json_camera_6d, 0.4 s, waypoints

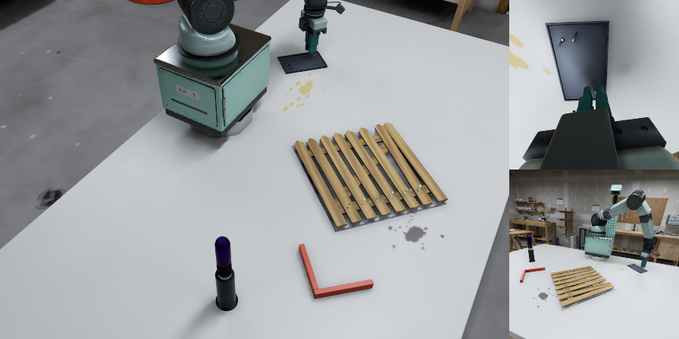R 191 -414 1669, 0 69 72, -41 -66 63, 11. Camera 958, 0 -69 -72
{"arm": {"position": [0.191, -0.414, 1.669], "rotation": [-0.914, 0.292, -0.283, -0.407, -0.659, 0.633], "gripper": 0.011}}

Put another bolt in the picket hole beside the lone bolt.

{"arm": {"position": [0.202, -0.399, 1.692], "rotation": [-0.896, 0.319, -0.307, -0.443, -0.650, 0.617], "gripper": 0.011}}
